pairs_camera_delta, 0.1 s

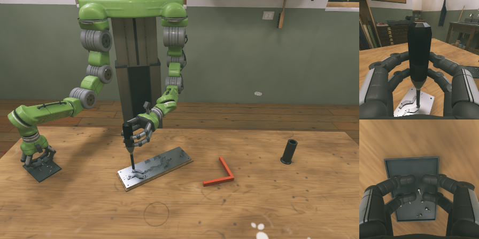R -609 190 986, -12 78 61, 62 -43 66, 9, tips 19 -13 131, 18 12 131, -18 13 131, -18 -13 131. L -189 72 843, -52 56 -65, -85 -29 44, 27, tips 19 21 146, 18 -22 146, -18 -22 145, -18 21 146. Base. Camera 717, 1 -84 -55

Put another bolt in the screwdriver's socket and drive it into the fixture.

R: position x=-1 y=+5 z=+5 rotation rx=+0.0 ry=+0.6 rz=+0.4 thumb thumb_x=+0 thumb_y=+0 thumb_z=+0 index index_x=+0 index_y=+0 index_z=+0 middle middle_x=+0 middle_y=+0 middle_z=+0 ring ring_x=+0 ring_y=+0 ring_z=+0 | L: position x=+0 y=+3 z=+2 grip=-14 thumb thumb_x=+0 thumb_y=-30 thumb_z=-14 index index_x=-1 index_y=+44 index_z=-26 middle middle_x=+1 middle_y=+42 middle_z=-25 ring ring_x=-1 ring_y=-41 ring_z=-23
